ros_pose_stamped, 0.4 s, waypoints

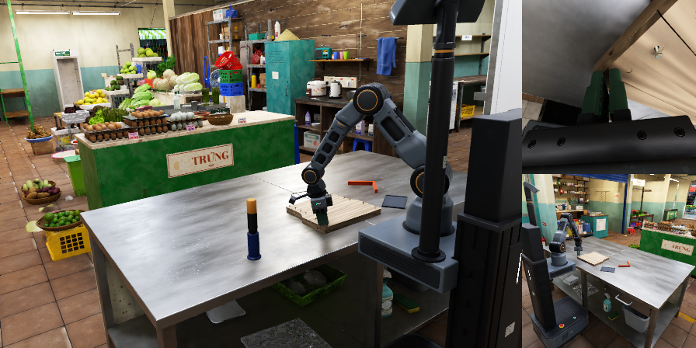R 397 155 806, -12 -15 -98, 76 -65 1, 6. Base. Camera -700 1111 1415, 81 -51 -28, -54 -84 -4
pose: {position: {x: 0.3972, y: 0.1551, z: 0.8061}, orientation: {x: 0.905, y: 0.415, z: -0.084, w: 0.043}}
gripper: {position: 0.0060}
base: {forward: 0.0000, left: 0.0000, turn_left: 0.000}

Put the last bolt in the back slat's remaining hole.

pose: {position: {x: 0.3981, y: 0.1547, z: 0.8045}, orientation: {x: 0.905, y: 0.415, z: -0.085, w: 0.044}}
gripper: {position: 0.0001}
